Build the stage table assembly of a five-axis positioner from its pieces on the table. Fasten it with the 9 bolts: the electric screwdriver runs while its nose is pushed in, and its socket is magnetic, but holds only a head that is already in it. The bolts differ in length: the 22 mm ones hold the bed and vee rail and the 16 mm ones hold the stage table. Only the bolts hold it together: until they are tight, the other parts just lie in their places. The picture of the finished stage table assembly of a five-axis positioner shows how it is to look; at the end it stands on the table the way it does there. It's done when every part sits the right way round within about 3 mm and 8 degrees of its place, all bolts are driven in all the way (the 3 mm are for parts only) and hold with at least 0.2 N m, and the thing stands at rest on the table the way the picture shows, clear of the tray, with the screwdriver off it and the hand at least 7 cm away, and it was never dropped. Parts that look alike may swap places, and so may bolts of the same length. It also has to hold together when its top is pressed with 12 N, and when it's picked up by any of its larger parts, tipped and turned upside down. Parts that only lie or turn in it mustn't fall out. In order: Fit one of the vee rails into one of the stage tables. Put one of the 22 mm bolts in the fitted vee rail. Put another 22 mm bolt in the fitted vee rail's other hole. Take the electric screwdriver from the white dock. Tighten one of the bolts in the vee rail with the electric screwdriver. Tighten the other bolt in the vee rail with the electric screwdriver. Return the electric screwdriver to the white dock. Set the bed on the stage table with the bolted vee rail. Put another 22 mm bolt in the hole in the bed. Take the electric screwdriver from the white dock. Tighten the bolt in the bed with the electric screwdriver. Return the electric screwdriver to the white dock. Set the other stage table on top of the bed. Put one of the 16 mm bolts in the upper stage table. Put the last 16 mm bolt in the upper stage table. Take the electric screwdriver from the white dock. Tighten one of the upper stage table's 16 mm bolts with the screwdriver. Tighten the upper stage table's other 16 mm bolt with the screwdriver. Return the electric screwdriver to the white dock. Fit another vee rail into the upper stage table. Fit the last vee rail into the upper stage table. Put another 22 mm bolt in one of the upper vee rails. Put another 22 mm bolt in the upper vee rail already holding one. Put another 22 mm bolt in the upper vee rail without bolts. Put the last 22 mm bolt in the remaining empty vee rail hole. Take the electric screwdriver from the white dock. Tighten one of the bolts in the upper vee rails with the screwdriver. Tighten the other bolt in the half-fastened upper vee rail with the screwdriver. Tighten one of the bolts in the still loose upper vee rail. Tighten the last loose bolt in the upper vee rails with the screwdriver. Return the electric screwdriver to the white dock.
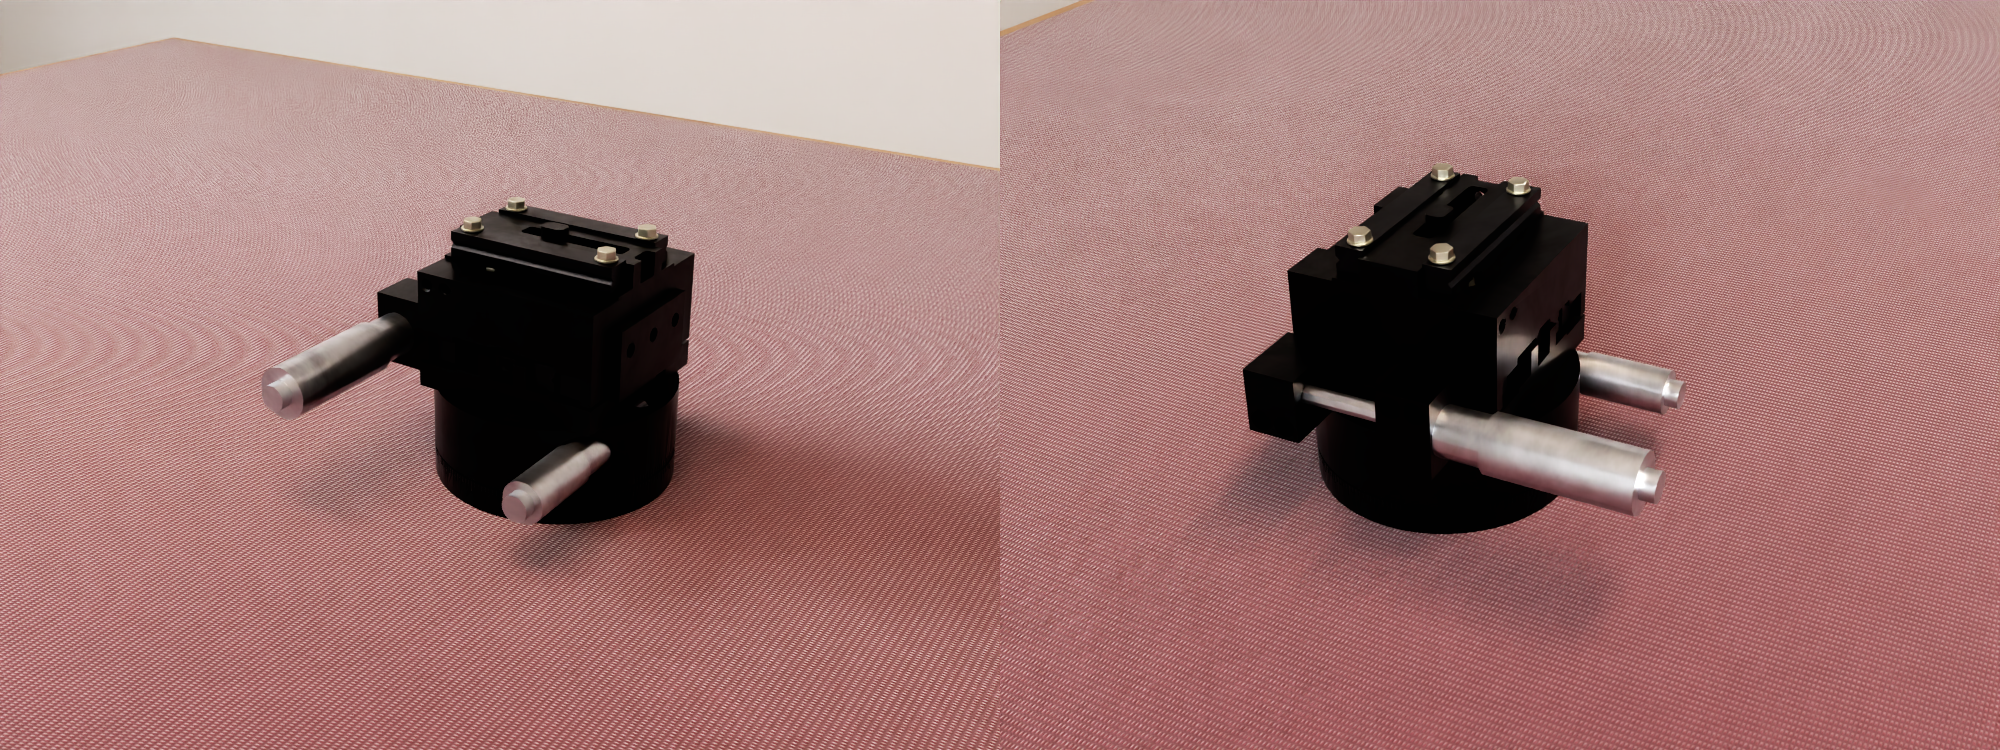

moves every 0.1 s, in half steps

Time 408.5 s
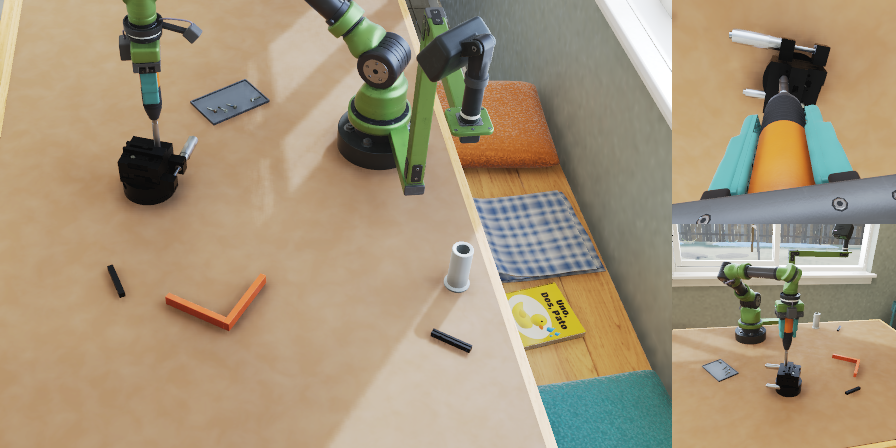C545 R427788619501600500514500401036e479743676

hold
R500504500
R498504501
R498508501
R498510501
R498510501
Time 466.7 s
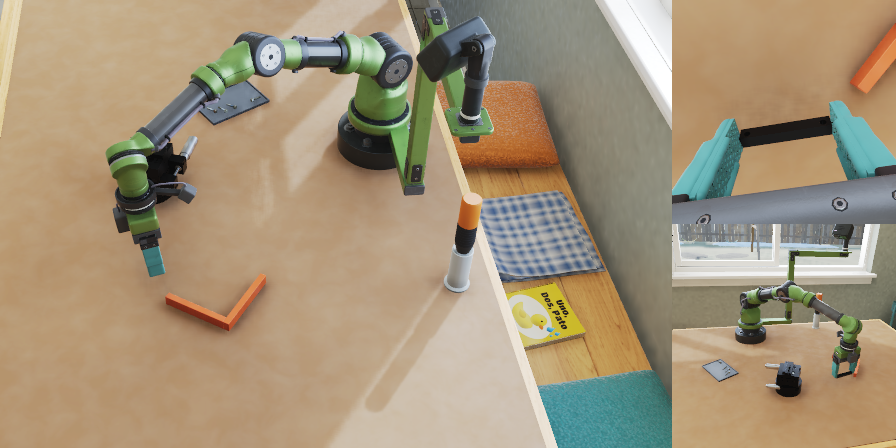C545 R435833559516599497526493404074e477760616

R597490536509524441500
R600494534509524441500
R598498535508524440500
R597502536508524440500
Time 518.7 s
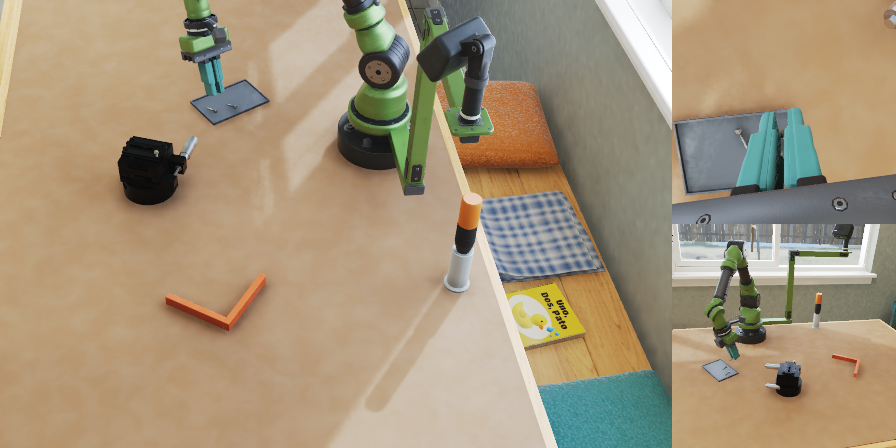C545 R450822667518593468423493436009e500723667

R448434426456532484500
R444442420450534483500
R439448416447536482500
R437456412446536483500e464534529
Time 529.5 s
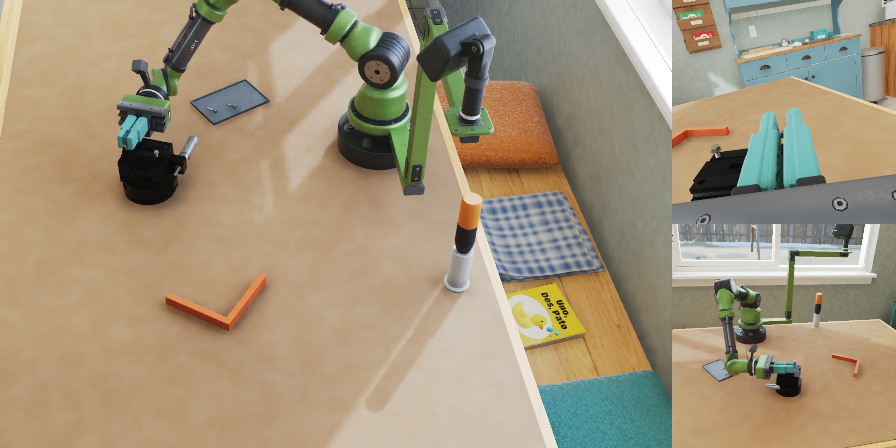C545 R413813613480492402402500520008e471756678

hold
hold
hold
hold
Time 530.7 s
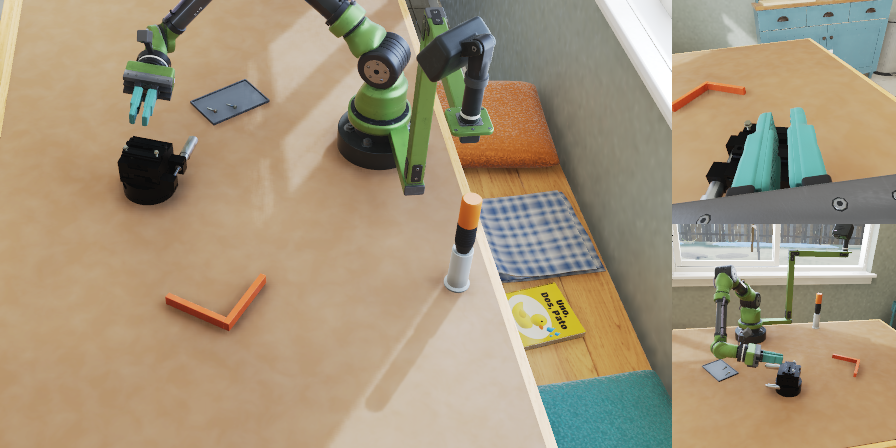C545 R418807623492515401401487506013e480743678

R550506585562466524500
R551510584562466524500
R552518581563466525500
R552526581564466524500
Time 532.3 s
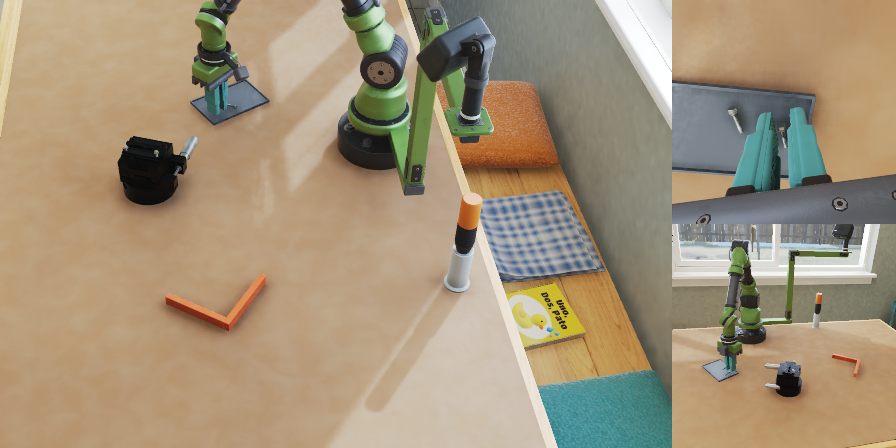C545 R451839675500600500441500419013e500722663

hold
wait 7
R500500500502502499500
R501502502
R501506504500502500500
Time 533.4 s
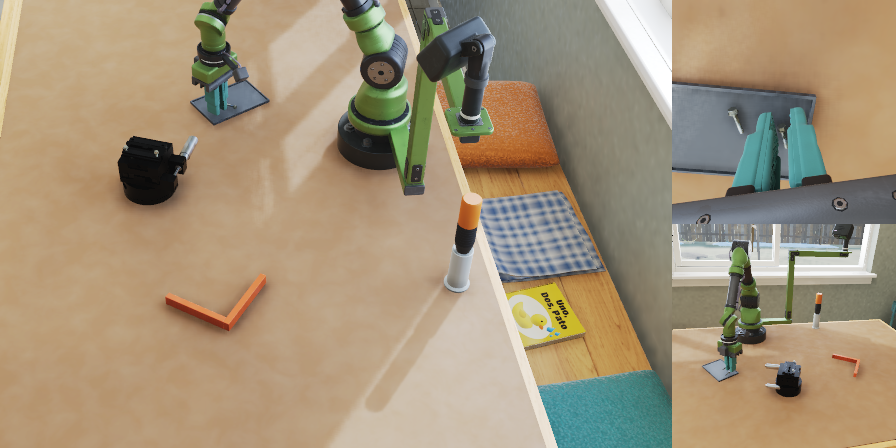C545 R451839675500600500441500420013e499722663

R501512504
R502514503500502500500
R501514502
R500512500
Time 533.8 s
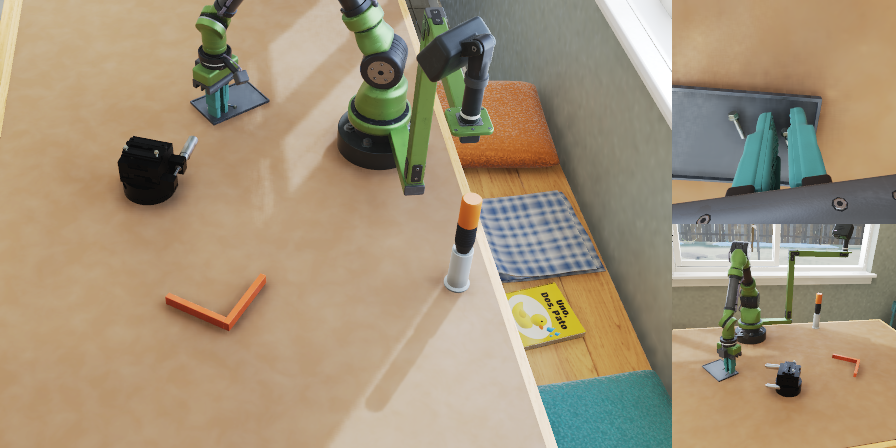C545 R451842676500600500440500420013e498723664

R500508500
hold
hold
R500502500500500500487
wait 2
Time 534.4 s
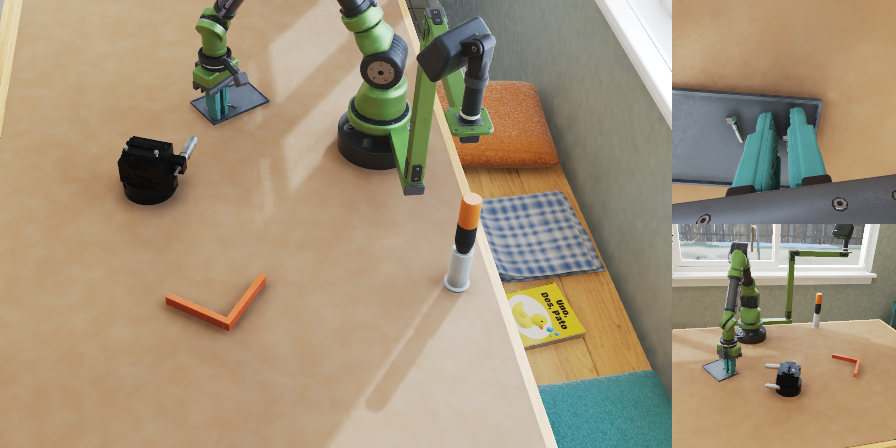C545 R451843676500600500440500420013e497724664

hold
hold
hold
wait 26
R500496500
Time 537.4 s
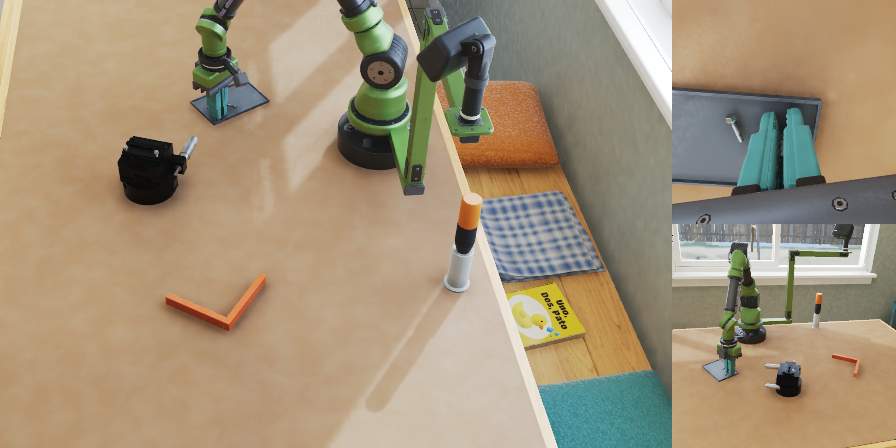C545 R451843675500600500440500420008e497724664

R500490500
R498470497499502498500
R495442489495504496500
R491422475488508489500
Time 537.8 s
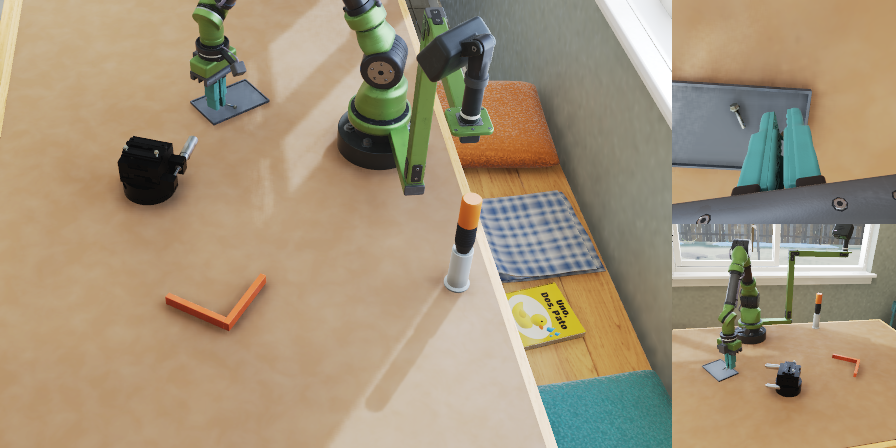C545 R450834674502600497438499422008e501721663

R484416455481516482500
R479420437473520475500
R475426423464524468500
R470436412455526465500
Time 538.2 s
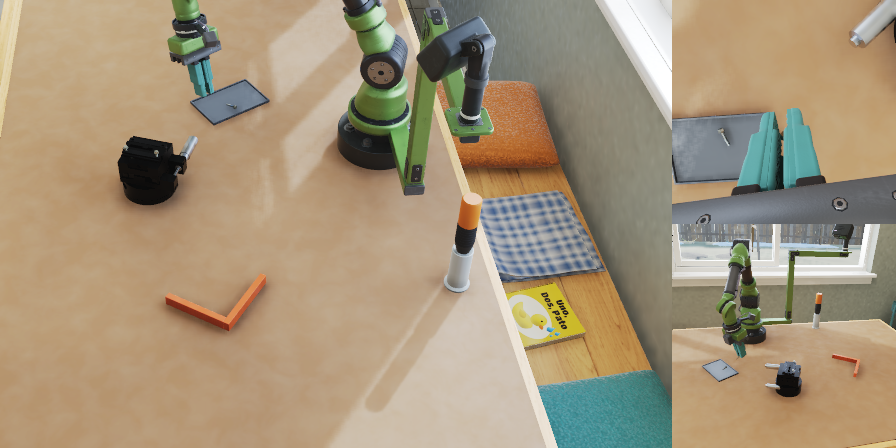C545 R446817660519595474426497433008e501721662

R465446405449526464500
R463454402444526463500
R464460404440526461500
R466468402438524462500
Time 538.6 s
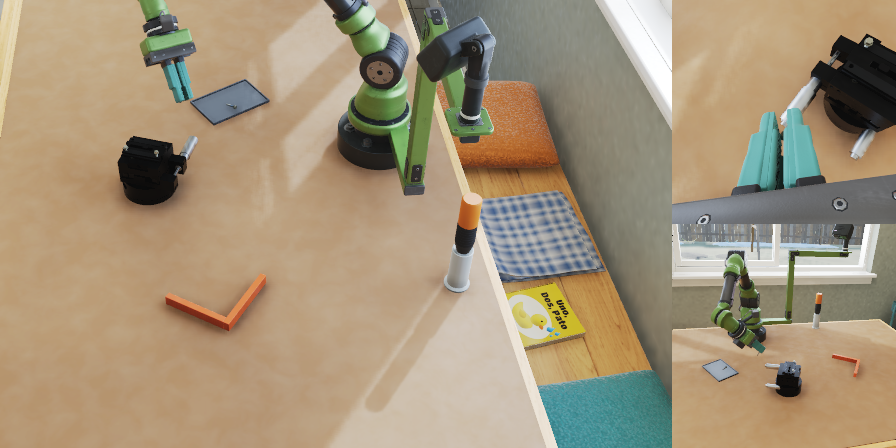C545 R439808642533573440415495448008e488730667

R468476401437522463500
R471486406437520467500
R474496419441518470500
R479506437453514476500
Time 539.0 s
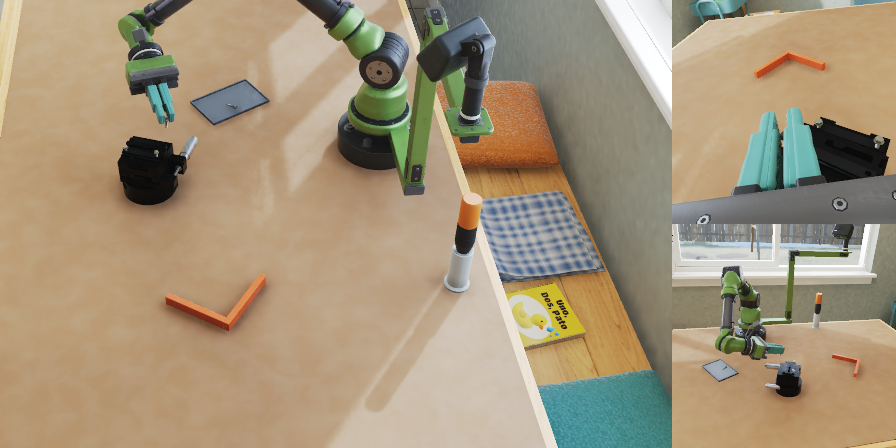C545 R432805621535525410407498464008e477744671

R487516458468510485500
R493520478483506492500
R497516492492502496500
R499510498497500499500
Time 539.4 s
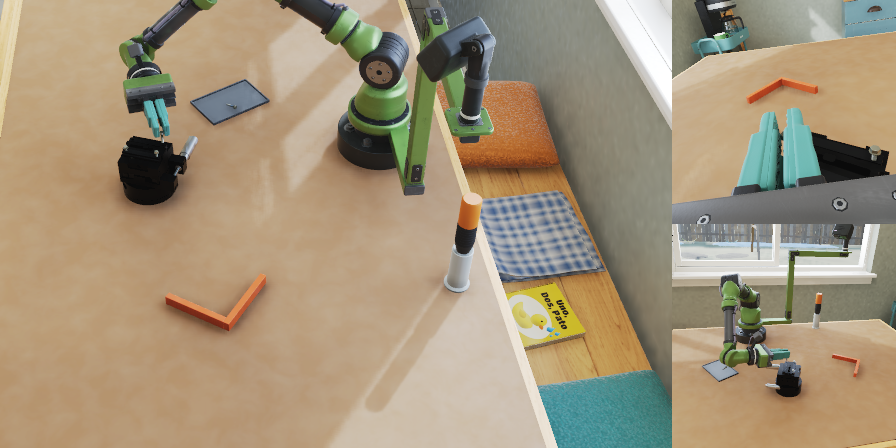C545 R431808617533512406406499467008e472751672

R499508498
hold
R500502500
R499502503
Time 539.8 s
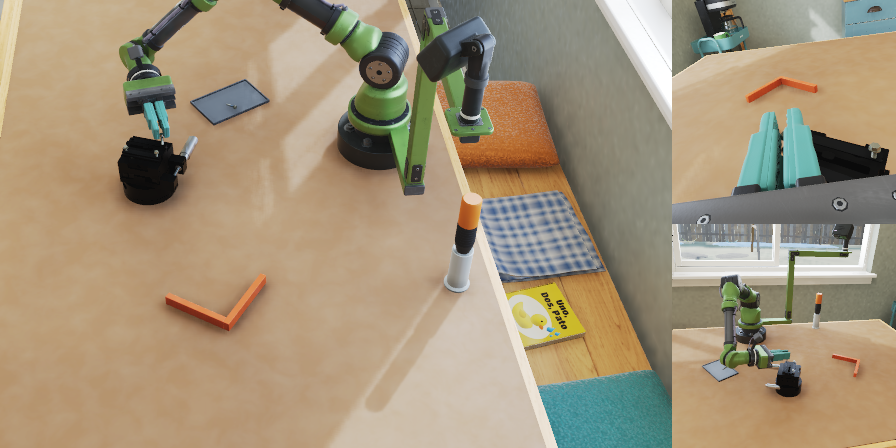C545 R431809616533513406406498467008e471752672

hold
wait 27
R500502500
R500504500
R500504500
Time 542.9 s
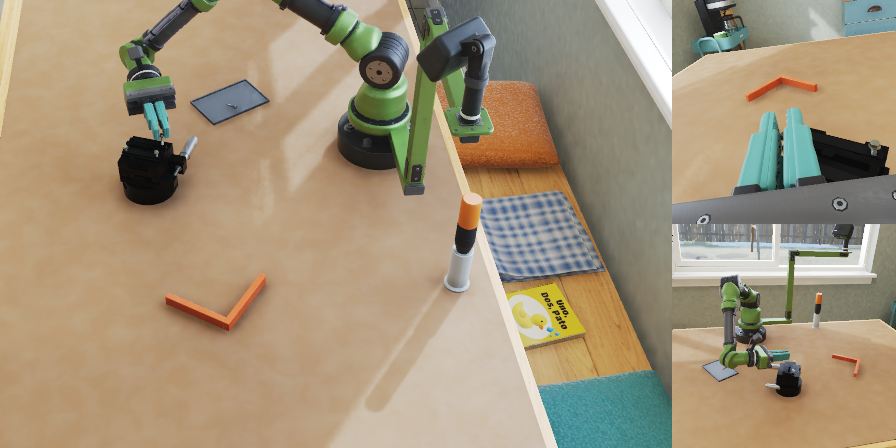C545 R431809617533513406406499467008e471752672

R500504500
R500504500
hold
R500502500
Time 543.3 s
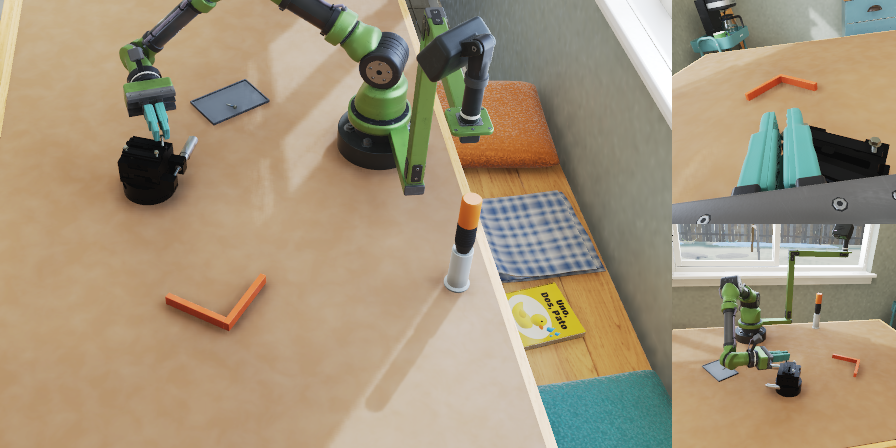C545 R431810617533513406406498467008e471753672

R500502500
R500504500
hold
R500504500
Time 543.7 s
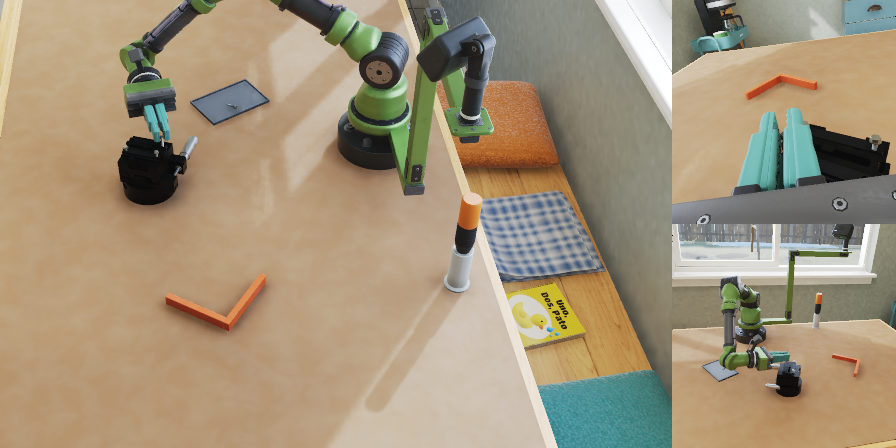C545 R431811617533513406406499467008e471753672

R500506500
R502510499
R500510500
R500510500
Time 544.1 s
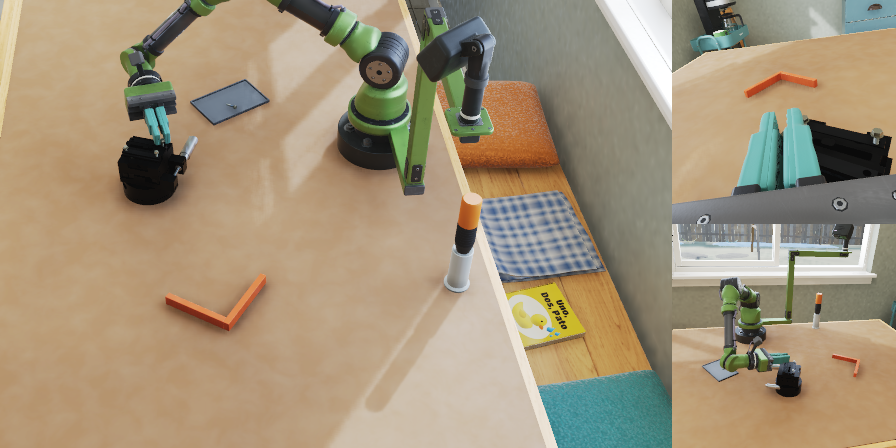C545 R431813617533513406406499467008e470754672

hold
R500502500
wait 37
R500500500500500500514
R500500500500500500505
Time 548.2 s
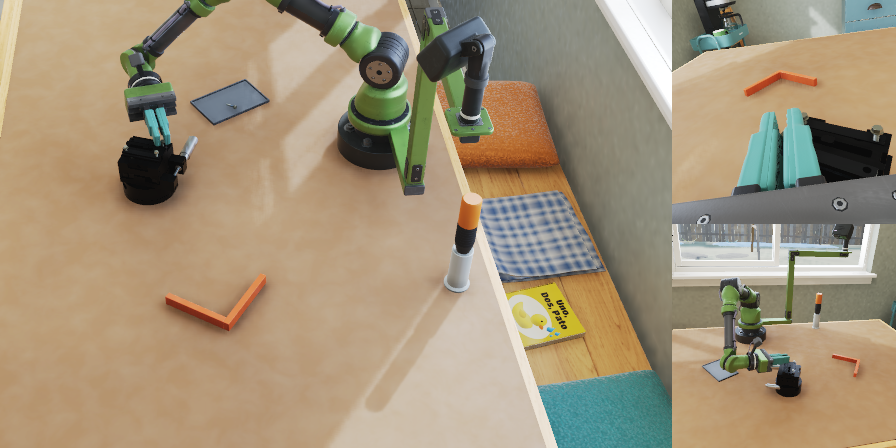C545 R431813617533513406406499467008e470755672

hold
hold
hold
hold
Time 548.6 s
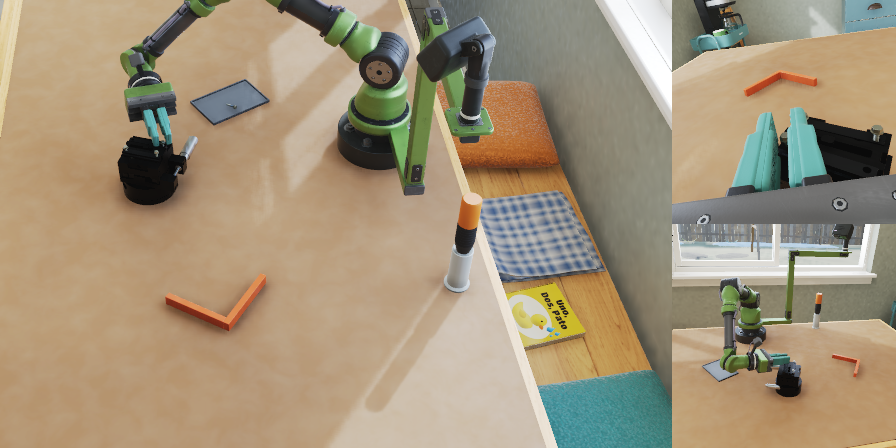C545 R431813617533513406406499467013e470755672

hold
R500496500
R499488503
R501480509504500502500
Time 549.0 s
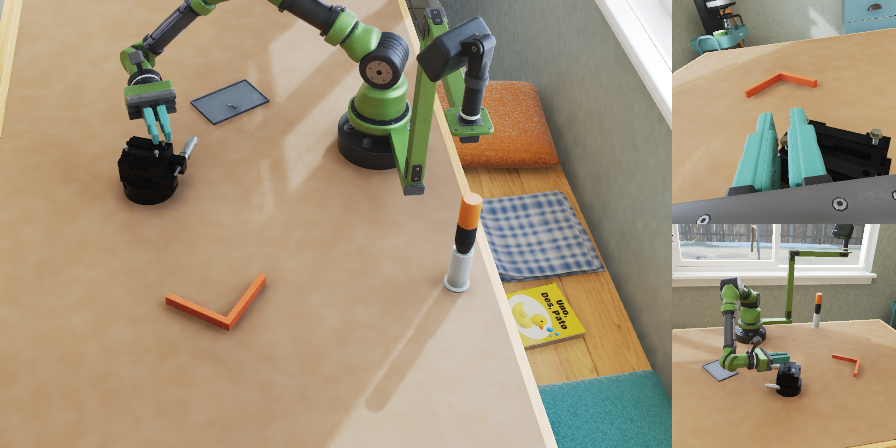C545 R431812617533513406406499467013e470754672

R504476517509498506500
R512478535518494512500
R522482558529490519500
R531492578538486525500
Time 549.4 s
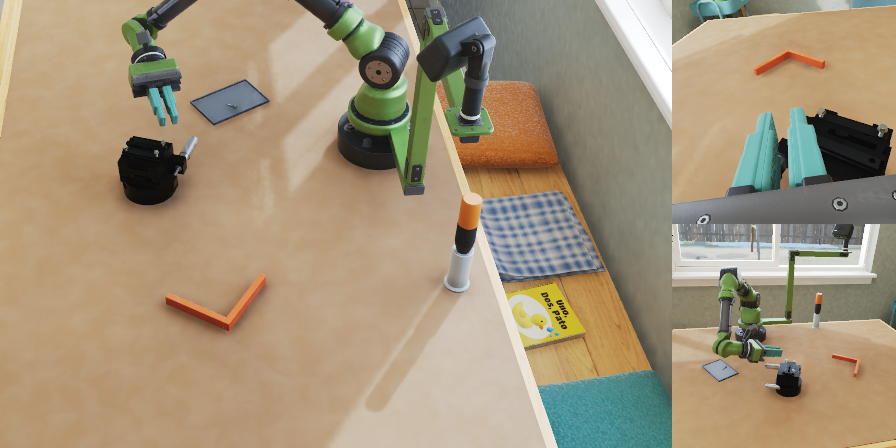C545 R434807627535532412408494461013e476745673

R536500589542484527500
R541508593545480528500
R542514592545478528500
R544522591542478527500
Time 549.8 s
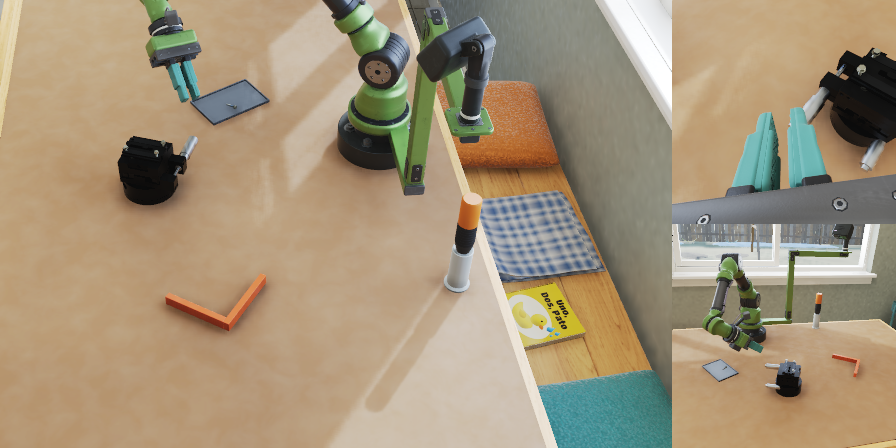C545 R443809646536565433416491446013e487733672

R544526591541476528500
R545532588539474527500
R547538584537474523500
R546546580534474523500
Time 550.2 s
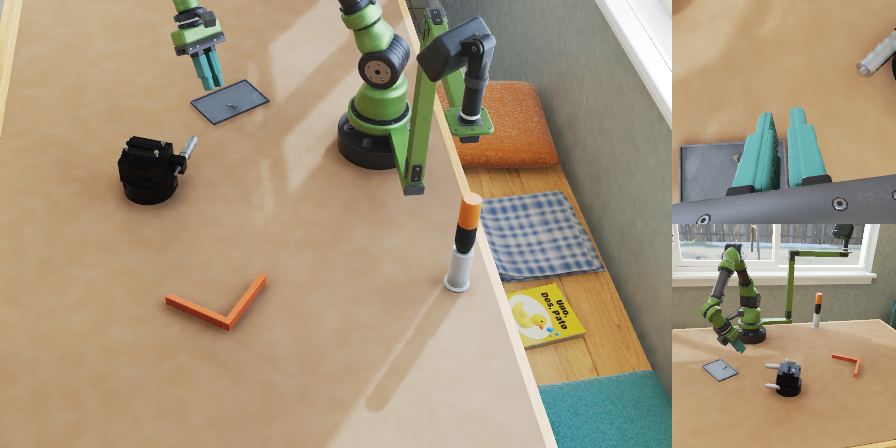C545 R452816663532585457427493432013e497725670

R542552573532476522500
R537560562527478518500
R529568550521482513500
R521564534514488507500
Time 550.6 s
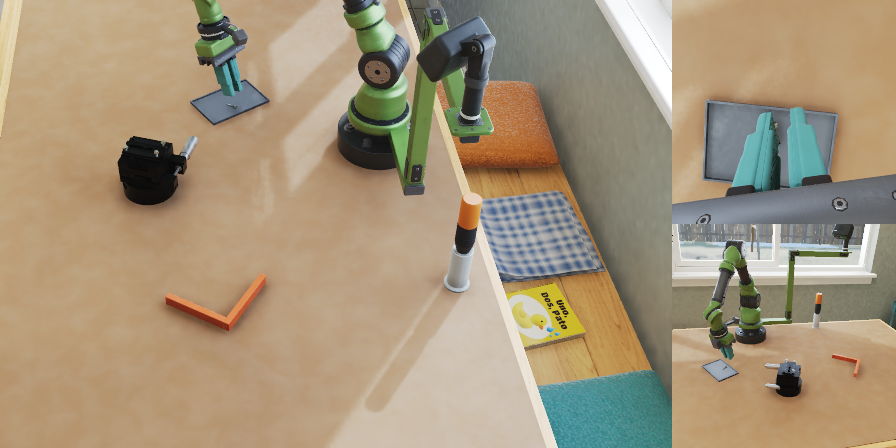C545 R460831678524595481441499419013e501722669

R511554519508494504500
R504538507504498502500
R501524502
R500510500
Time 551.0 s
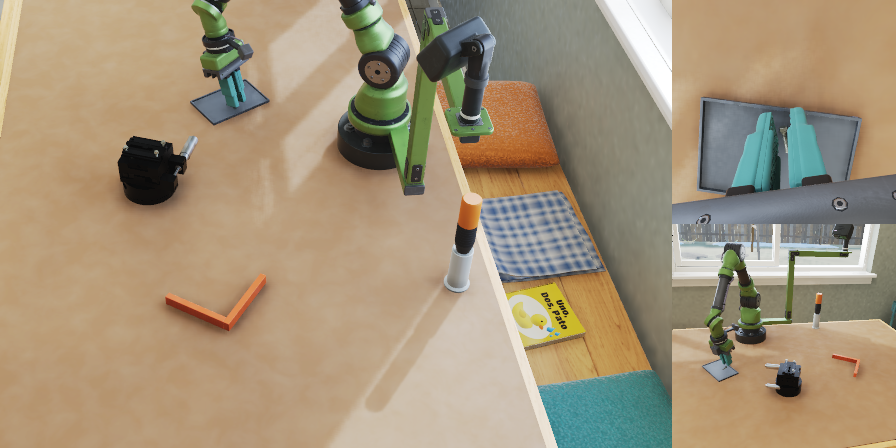C545 R461838679523596484443500418013e497725670

hold
hold
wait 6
R500502500
R501504502500498500500
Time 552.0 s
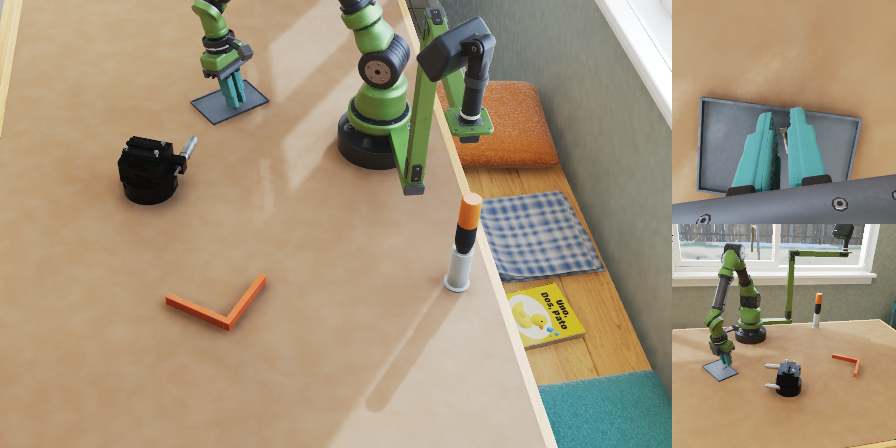C545 R461838679523596484443500418013e497725670

R502506503
R502510503
R502514503
R501516502
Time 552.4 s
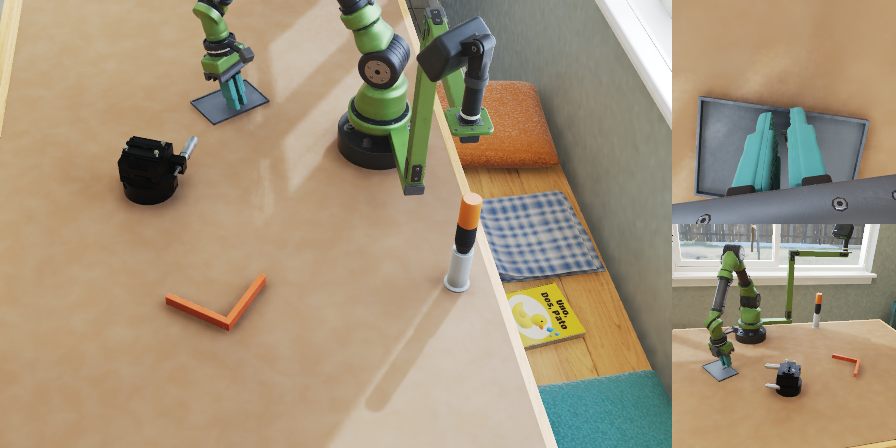C545 R462840680523596484443500418013e496726671

R500514500
R502510499
hold
R500502500
R500502500500500500487
hold
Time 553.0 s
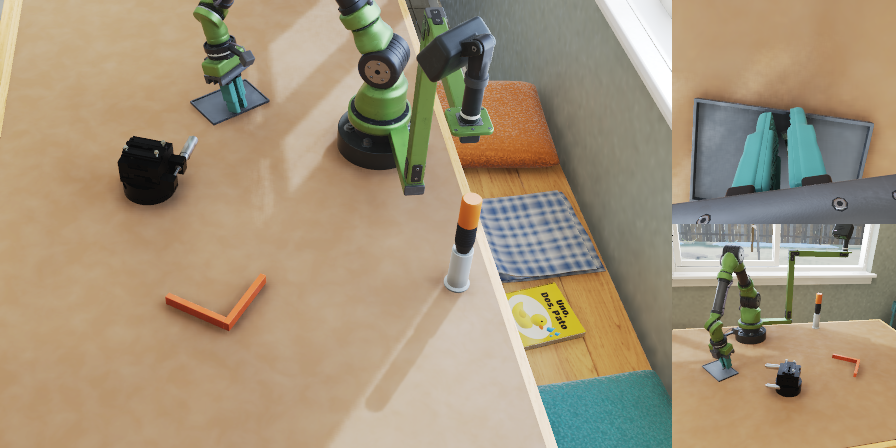C545 R462842680523596484443500418013e495727671

hold
hold
hold
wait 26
R500496500
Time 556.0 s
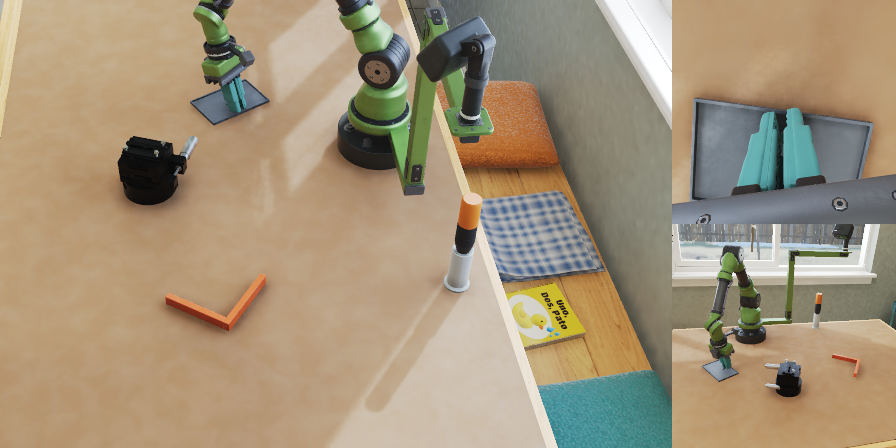C545 R462842680523596484443500418008e495727671

R500488500
R497468495497502499500
R491442489494506499500
R478426478488512496500
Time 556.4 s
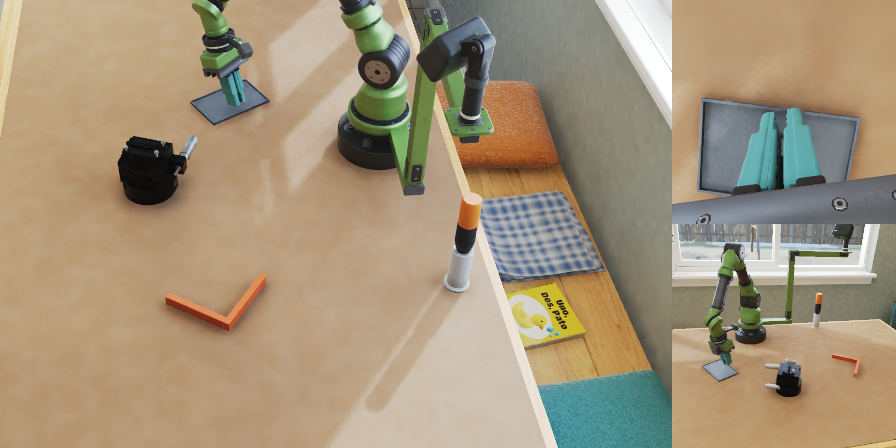C545 R461835679523596482441499419008e498724670

R468418463477520491500
R457420447467530486500
R446426433458536485500e482516524
R438436426453538483500
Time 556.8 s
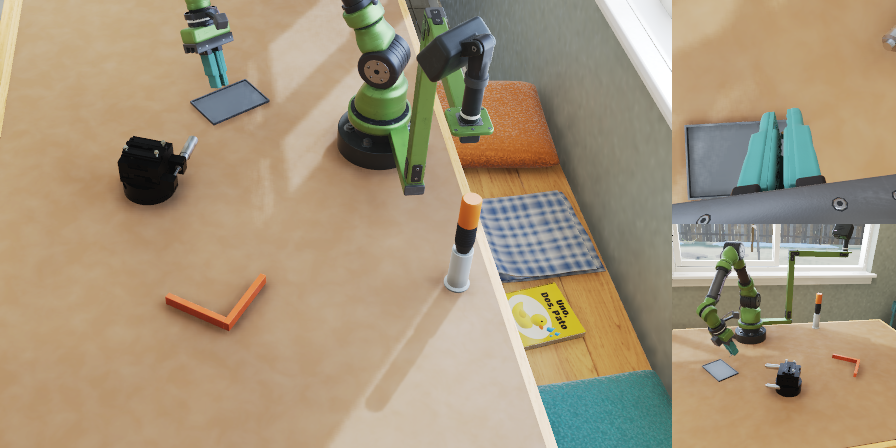C545 R454820670525589462428490431008e499724672

R436444425449540481500
R435452421443542480500
R434460419442542481500
R434468419442542481500
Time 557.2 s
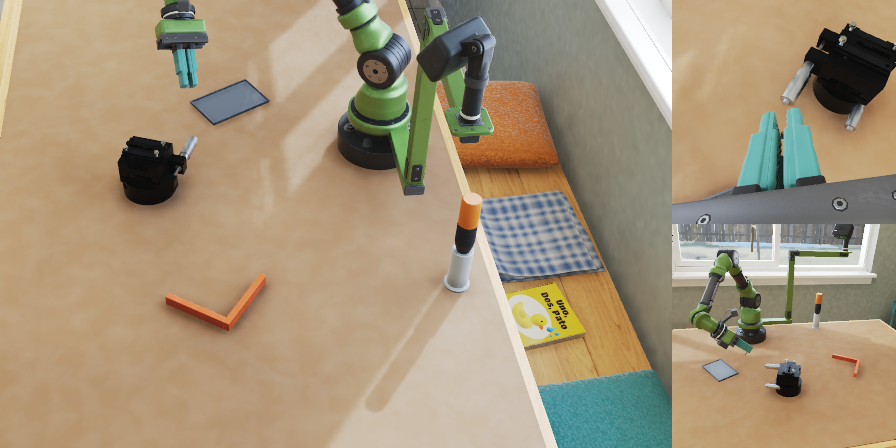C545 R438807651516559421408480466008e491731677

R434474419439540481500
R435482418437540482500
R437488417437540482500
R442496421440538482500
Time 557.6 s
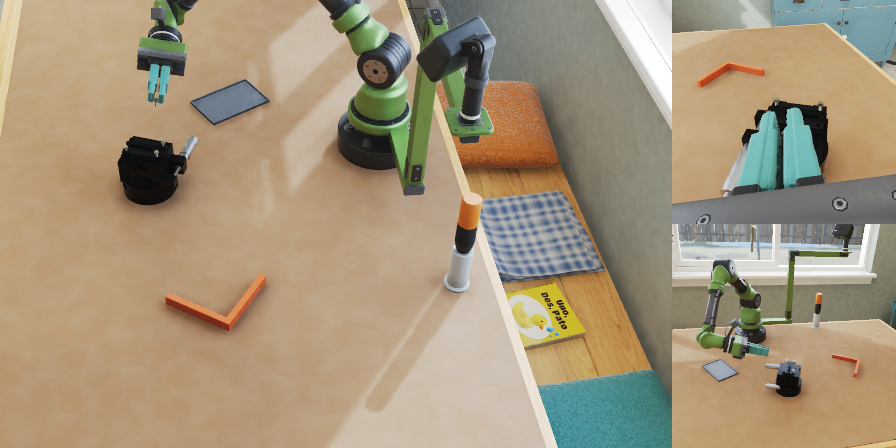C545 R424803634496517402401486502008e483740680

R450506430445534486500
R463516445457526490500
R477524465471518493500
R488522482485510496500
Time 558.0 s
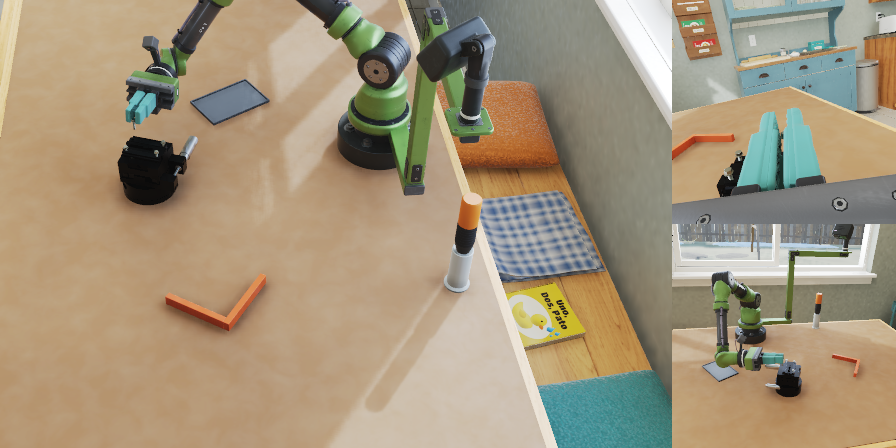C545 R416805622477487404403498524008e475751681

R494518492
R498512497
R500508500500500500500
R500506500
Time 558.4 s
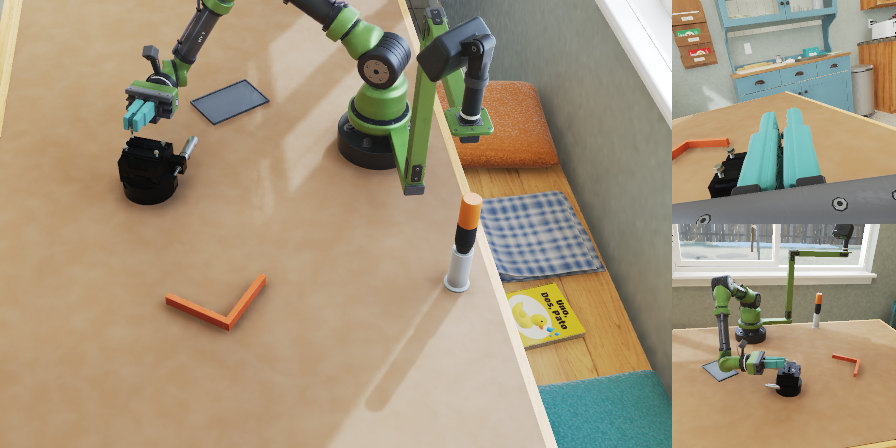C545 R415808621475484404403499525008e474753681

R500504500
R500502500
R500502500
hold
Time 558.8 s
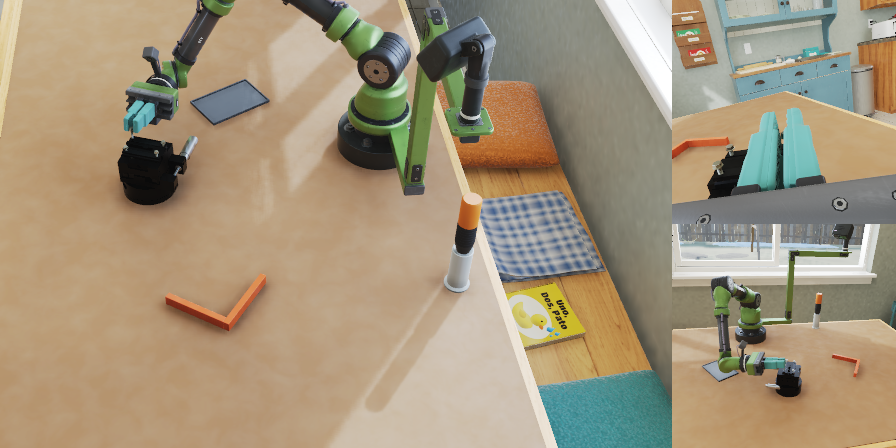C545 R415809621475484404403499525008e473754681

hold
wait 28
R500502500
R499504498
R499504498
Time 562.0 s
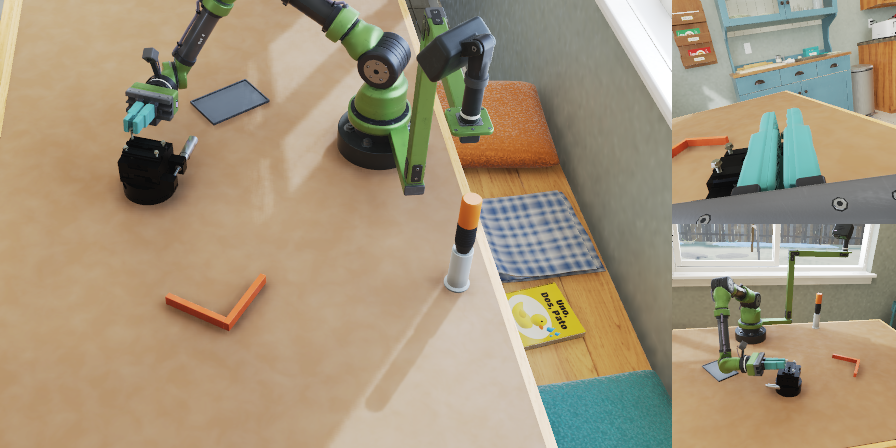C545 R415809621475484404403499525008e473754681

hold
hold
R500502500
hold
R500502500
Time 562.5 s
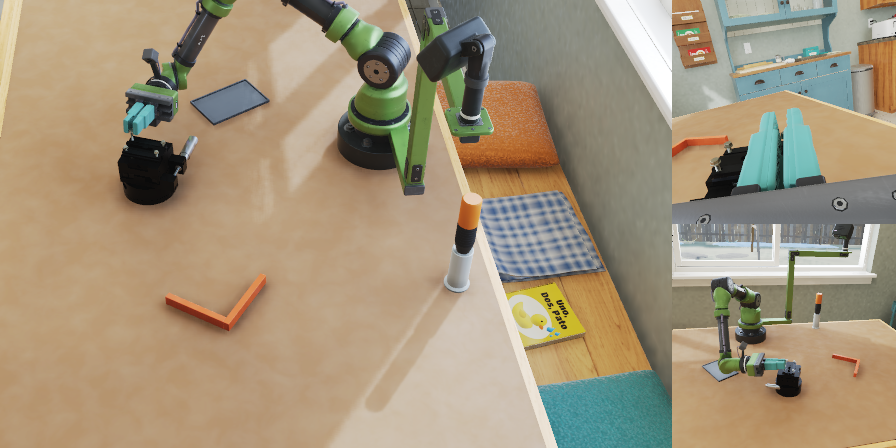C545 R415810621475484404403499525008e473755681

R500502500
R500504500
R500504500
R500508500
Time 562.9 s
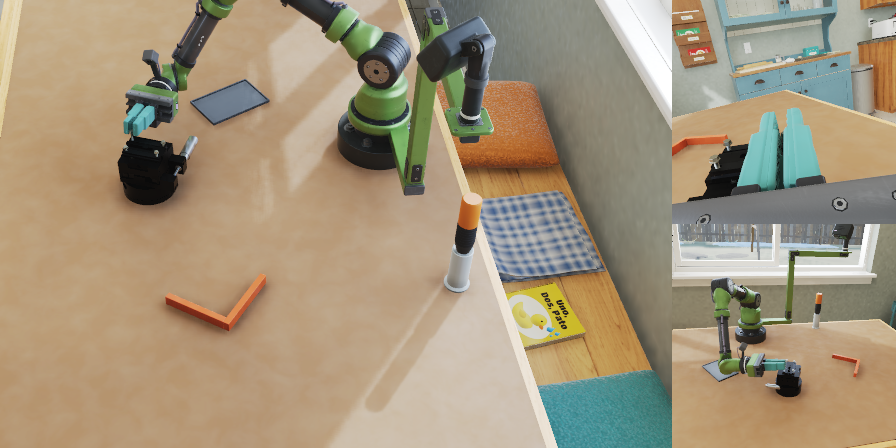C545 R415811621475484404403499525008e473755681

R500510500
R500510500
R501510502
hold
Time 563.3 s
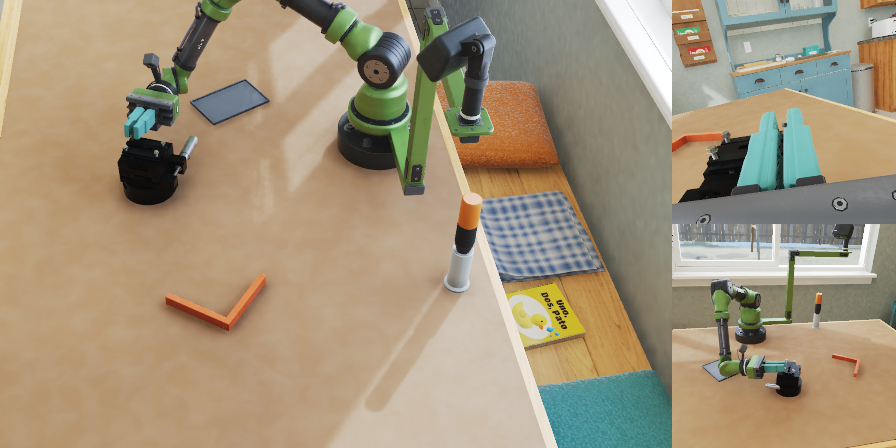C545 R415813621475484404403499525008e472757682

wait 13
R500500500500500500514
R500500500500500500505
hold
hold
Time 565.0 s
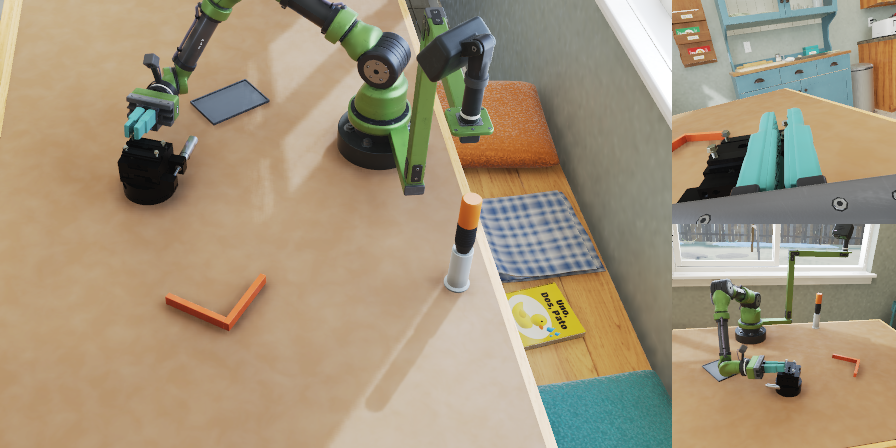C545 R415813621475484404403499525013e472757682

hold
hold
R500498500
R500492500
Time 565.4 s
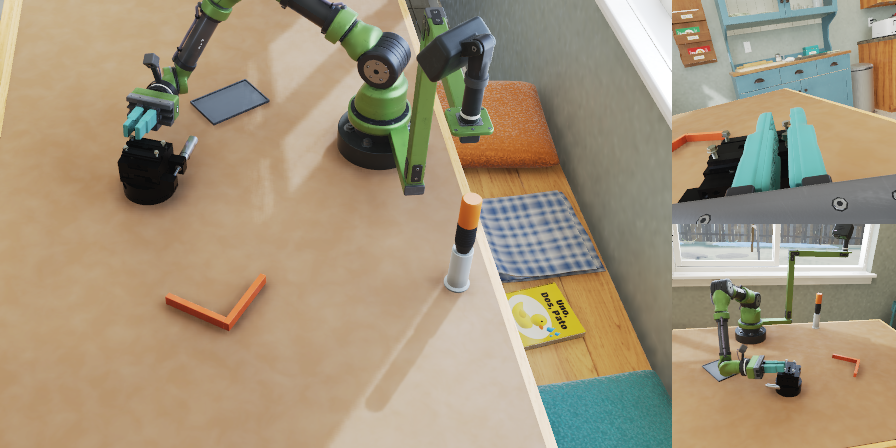C545 R415813621475484404403499525013e472757682

R501480494501500502500
R506466484503496505500
R514458467508492509500
R524456446516486513500
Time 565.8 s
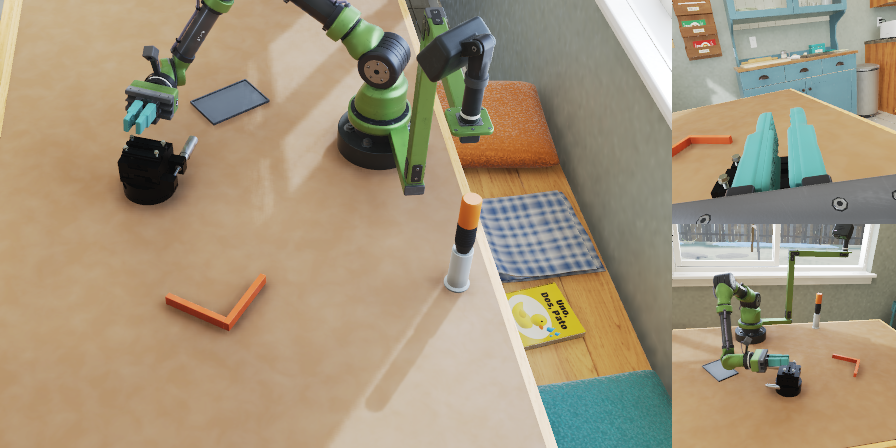C545 R417805616480488403403493521013e474751679

R533460427521480517504
R541466414524476522500
R548472410527474523509
R555478413528474524500
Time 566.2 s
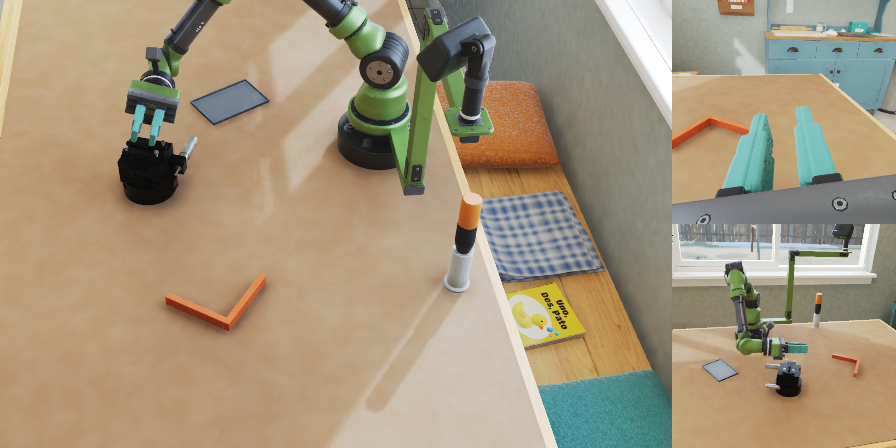C545 R426798598498505400403476501022e479740668

R560482417529472526506
R565484421529472526500
R569486423529472526506
R574488427529472526500
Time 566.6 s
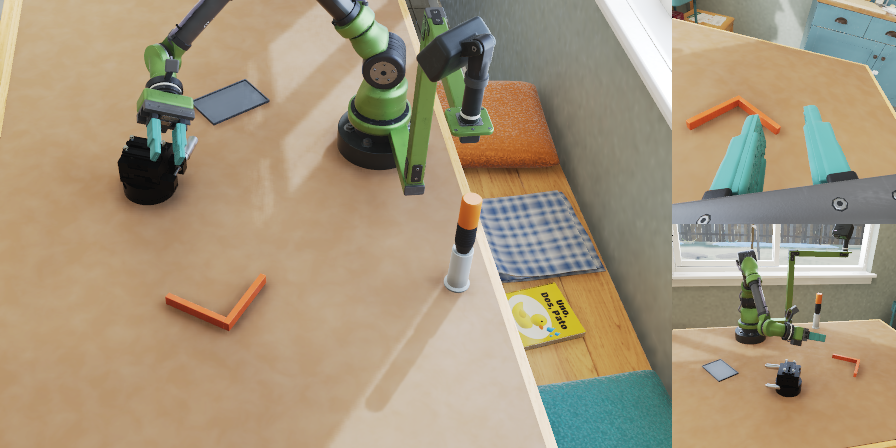C545 R440795580516529405412460474034e487730657

R576490430529472526506
R578492436529472526500
R581494441529472526506
R584494446531472528500
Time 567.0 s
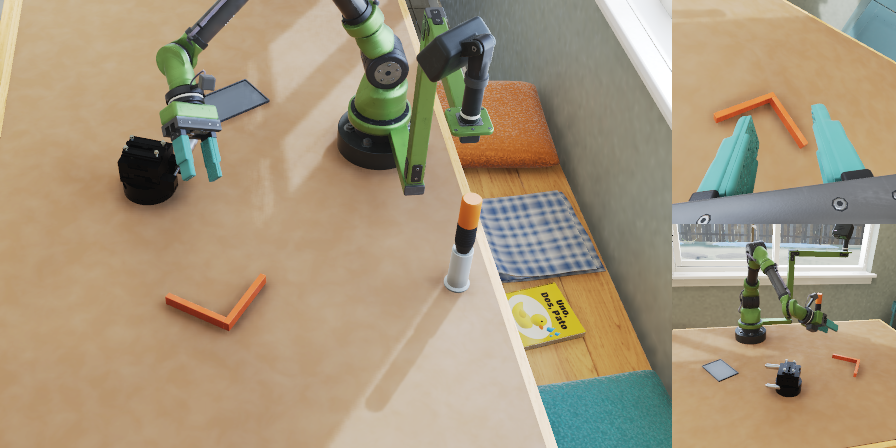C545 R458793567526553419429453447046e498723648

R589496450531472528506
R593498455532472527500
R594498461531470525506
R595498465529470526500
